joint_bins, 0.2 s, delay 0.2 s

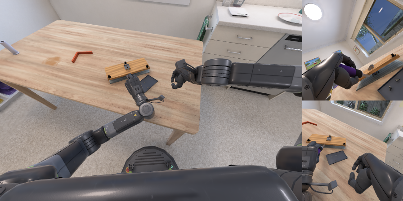R joints 100 58 -99 133 50 -62 99, 437 -130 172, 5 38 -93, 100 -8 2, 1, tips 17 35 106, 18 59 107, 7 43 74, -10 40 66, -21 39 60. L joints 34 12 -65 100 -65 -92 77, 528 79 110, 77 39 -51, -47 -19 -86, 23, tips 15 -25 124, 23 -63 124, 6 -63 125, -10 -43 56, -22 -42 51. Torso joints 242. Base. Head -3 53. Camera 108 -6 556, 53 -3 -85, -6 -100 0

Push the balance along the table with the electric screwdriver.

128 128 128 128 128 128 128 2 128 128 128 128 128 128 128 128 128 128 128 128 128 128 128 129 128 129 127 129 130 129 20 128 128 128 128 127 129 128 128 128 128 128 128 128 128 128 128 128 128 128 128 128
